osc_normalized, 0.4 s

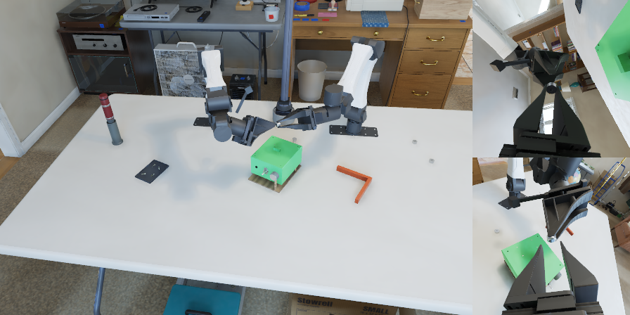R 370 -20 227, -20 88 -43, 75 42 52, 32. L 359 14 222, 50 -86 1, 45 26 -85, 17. Camera 1448 96 979, -75 -17 -64, -18 98 -5

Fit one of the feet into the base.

[-0.031, 0.082, -0.013, -0.002, -0.001, 0.014, 0.14, 0.000, 0.000, 0.000, 0.000, 0.000, 0.000, 0.58]
